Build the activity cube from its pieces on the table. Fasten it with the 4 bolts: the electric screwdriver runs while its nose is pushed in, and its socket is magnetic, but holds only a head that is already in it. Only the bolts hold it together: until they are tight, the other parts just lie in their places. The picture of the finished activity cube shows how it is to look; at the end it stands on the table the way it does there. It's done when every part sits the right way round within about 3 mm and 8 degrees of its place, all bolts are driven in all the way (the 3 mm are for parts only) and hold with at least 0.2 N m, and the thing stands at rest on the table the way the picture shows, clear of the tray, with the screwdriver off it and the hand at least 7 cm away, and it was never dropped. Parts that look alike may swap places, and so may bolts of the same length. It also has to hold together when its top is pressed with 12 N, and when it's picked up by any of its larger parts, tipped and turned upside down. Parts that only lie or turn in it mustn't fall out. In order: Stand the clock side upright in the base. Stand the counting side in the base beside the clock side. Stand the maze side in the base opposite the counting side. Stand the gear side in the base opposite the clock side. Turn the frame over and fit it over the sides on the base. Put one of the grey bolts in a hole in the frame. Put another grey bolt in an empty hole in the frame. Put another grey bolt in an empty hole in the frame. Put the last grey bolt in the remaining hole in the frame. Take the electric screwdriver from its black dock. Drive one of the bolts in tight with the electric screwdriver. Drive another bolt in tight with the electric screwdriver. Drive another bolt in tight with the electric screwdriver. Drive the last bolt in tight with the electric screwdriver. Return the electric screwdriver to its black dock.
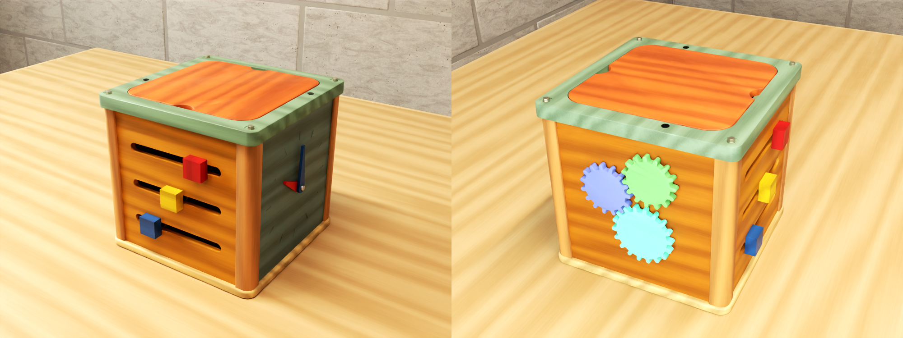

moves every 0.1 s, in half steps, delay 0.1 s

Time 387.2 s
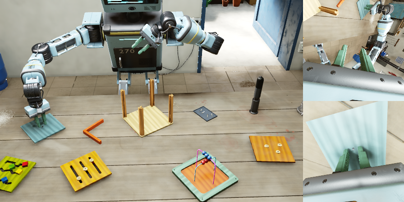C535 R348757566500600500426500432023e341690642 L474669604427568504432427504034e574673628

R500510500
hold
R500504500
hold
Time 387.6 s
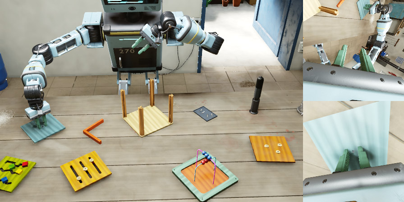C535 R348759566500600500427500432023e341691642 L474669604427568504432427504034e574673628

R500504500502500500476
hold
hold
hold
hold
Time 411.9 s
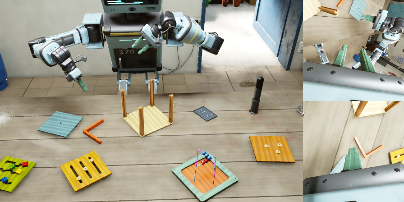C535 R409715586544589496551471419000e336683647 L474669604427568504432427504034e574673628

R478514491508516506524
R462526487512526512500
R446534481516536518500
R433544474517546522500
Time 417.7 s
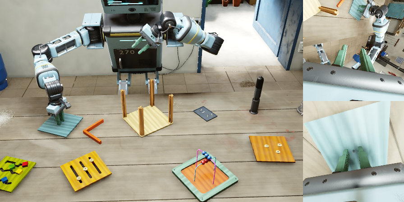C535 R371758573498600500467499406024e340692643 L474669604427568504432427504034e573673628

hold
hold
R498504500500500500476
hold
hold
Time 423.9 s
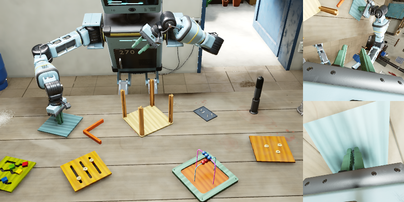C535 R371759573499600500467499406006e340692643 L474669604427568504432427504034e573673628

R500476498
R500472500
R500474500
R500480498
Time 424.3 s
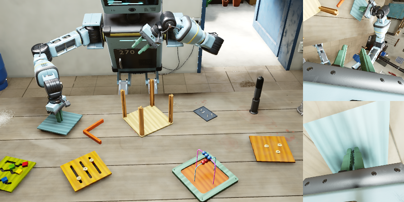C535 R371755573498600500467499406006e340691643 L474669604427568504432427504034e573673628

R500488500
R500494500
hold
hold
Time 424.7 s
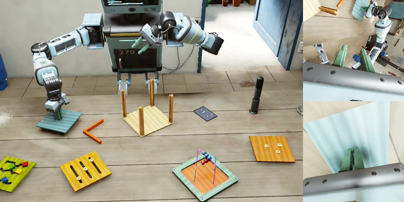C535 R371752573499600500467499406006e339690643 L474669604427568504432427504034e573673628

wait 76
R500496500
R500490500
R502478502
R506464504500496498500
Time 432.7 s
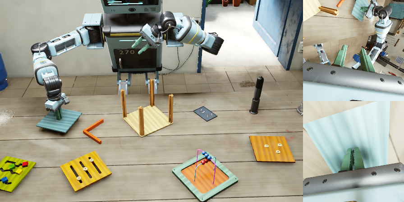C535 R371751573499600500467499406006e339689643 L474669604427568504432427504034e573673628

R518452504500488494500
R532444509498478492500
R550444515496466486500e496478506
R564446520494456482500
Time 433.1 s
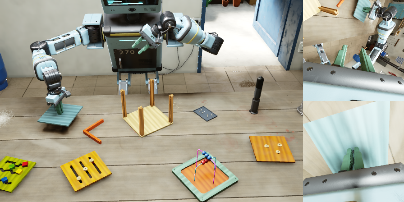C535 R374741574502600499475500403006e339686644 L474669604427568504432427504034e573673628

R573448524492448480500
R579452528493444478500
R581448528489444476500
R583448528487444476500
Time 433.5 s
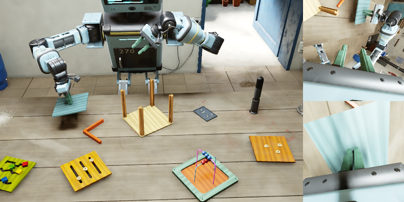C535 R390730579518598498513495401006e338684645 L474669604427568504432427504034e574672628

R581448528485446478500
R581448530481448478500
R577448530479448477500e502494496
R575448528477448477500
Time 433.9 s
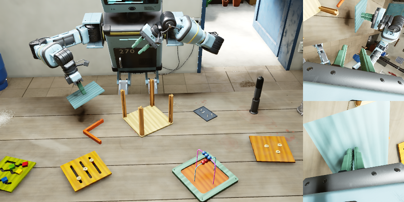C535 R408718586535593496549478416006e339683644 L474669604427568504432427504034e574672628

R577446524473450477500
R581446524471450477500
R581448526471452477500
R579448528469454477500e516498482
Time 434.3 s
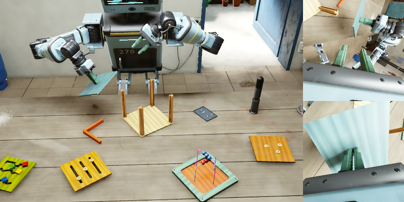C535 R425707591552585495571454447006e341683642 L474669604427568504432427504034e574673628

R571452524468460481500
R562456521472466483500
R544468517480476488500
R530480511486484492500
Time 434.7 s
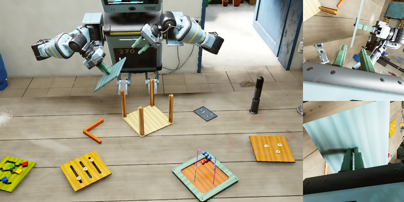C535 R441696597565576495574435483006e344683637 L474669604427568504432427504034e574672628

R514490504492492496500
R504496502
hold
hold
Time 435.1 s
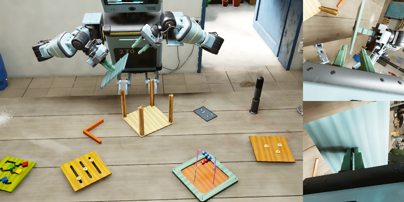C535 R445694599568573495573432494006e346683636 L474669604427568504432427504034e574672628

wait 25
L494506502
L486512502
L478522503500502500500
L470528503
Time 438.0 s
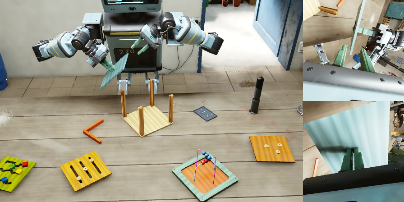C535 R445694599568573495573432493006e346683636 L472670604427568504432427504034e573673627

L462534501
L456538501
L458538503
L462536505
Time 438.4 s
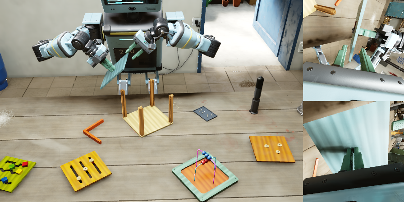C535 R445694598568573495573432493006e346683636 L464677605427568505432427505034e569676625

L466532503
L470528501
L478524501
L482518502
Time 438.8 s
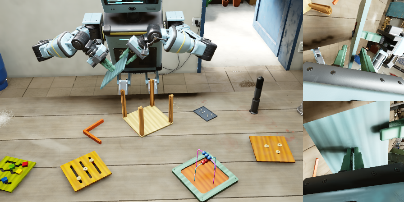C535 R445694598568573495573432493006e346683636 L457684605427569505432427505034e564679622

L488510500
L494504498502500500500
hold
hold
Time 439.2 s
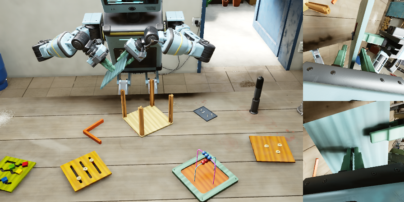C535 R445693599568573495573432493006e346683636 L454687605427568505432427504034e562680621

L500500502500500500466
hold
hold
hold
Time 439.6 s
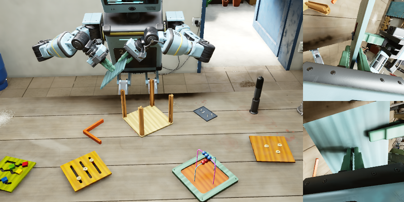C535 R445694599568573495573432493006e346683636 L454687605427568505432427504011e562680621

hold
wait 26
R500500500500500500516
hold
hold
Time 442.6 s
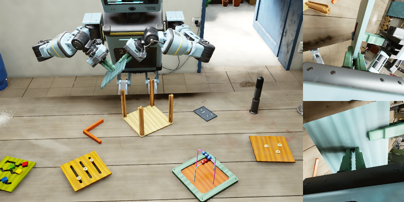C535 R445694598568573495573432493017e346683636 L454687605427568505432427504007e562680621

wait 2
R500498500
R498496502
R490488502
R480478504
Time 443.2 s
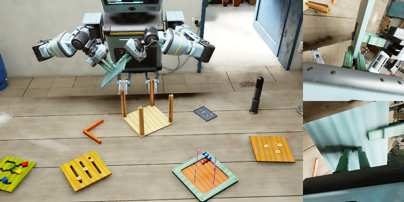C535 R445693599568573495573432493022e346683636 L454687605427569505432427504007e562680621

R470468503 L500498500498502500500
R460460503 L502498498
R448456503 L510494492494502496500
R438458503 L520488484488506490500
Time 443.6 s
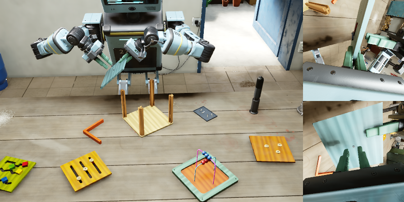C535 R439686599568573495573432493022e343681639 L454687605428569505431427505007e562680621

R428468502e469488539 L535480475478512479500
R418482500 L547474467473518471500
R418492500 L555470461467522467500
R428498500 L561472457467524463500
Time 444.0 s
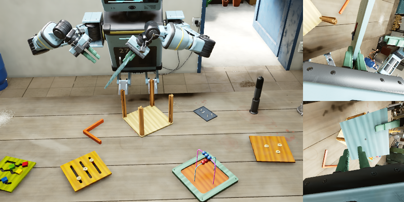C535 R423679600568573495573432493022e336678647 L461683600438579500423440521007e562672622

R446498501 L565472454467528459500
R464500499500500500500 L567478454469530457500
R482500500 L569486454471530455500
R494500500 L569494454475530453500
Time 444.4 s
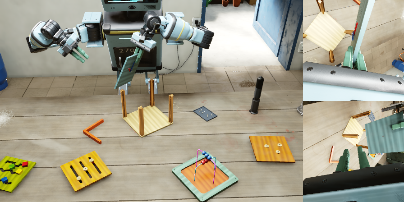C535 R411679600568573495572431493022e332679654 L475677591463592490417472549007e559661623

L571502454479532451500
L571508454481532452500e496460516
Re498498500 L565512458485530456500
L559514463489526460500e502472514
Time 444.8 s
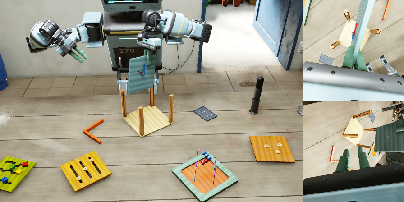C535 R410679599568573495573432493022e332680654 L490678581494598480429510570007e557653625

L545514473491520470500e504470512
L530520481494514480500
L516520486498508488500
L506514494
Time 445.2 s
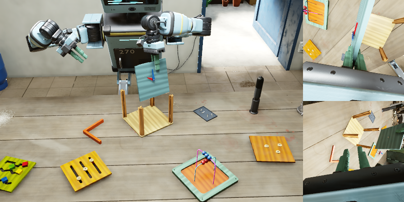C535 R410679600568573495573432493022e332678655 L500681574513595473445530578007e558649627

L500506498
L500502500498500500500
hold
hold
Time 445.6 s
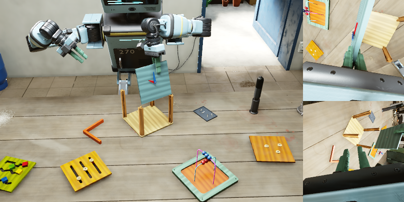C535 R410679600568573495573432493022e332678655 L501683573515595473447531579007e558650626

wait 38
L498502500
L498504500
L498508500
L500510500
